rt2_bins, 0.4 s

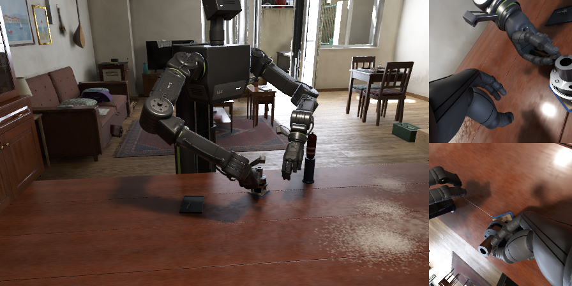R 403 -163 93, -47 88 -4, 23 8 -97, 1, tips 12 32 105, 21 45 106, 5 45 105, -8 35 52, -18 33 47. L 503 -106 99, 0 0 -100, -34 94 0, 30, tips 12 -18 104, 20 -61 105, 5 -61 105, -8 -34 55, -18 -33 50. Base. Camera 1053 -1011 582, -67 66 -33, 71 71 -1

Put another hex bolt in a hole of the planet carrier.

0 130 131 129 110 144 130 255 128 128 128 128 128 128 128 128 128 128 128 128 128 128 128 128 128 128 128 128 128 158 128 128 128 128 128 128 128 128 128 128 128 128 128 128 128 128 128 128
